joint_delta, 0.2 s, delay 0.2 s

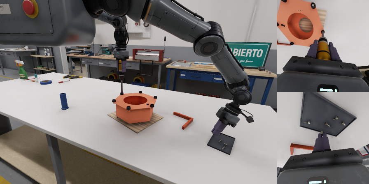R joints 42 66 -95 33 -58 46 -38, 245 -672 803, -6 37 -93, -99 -15 0, 3. L joints 102 -10 -110 81 -70 16 150, 431 -110 1048, -1 0 -100, 53 85 0, 35. Torso joints 518. Base. Camera -433 -428 1221, 92 21 -33, 23 -97 2

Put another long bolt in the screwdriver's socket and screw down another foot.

R490537543565491458495498 L506505506508497500502465 B500500500
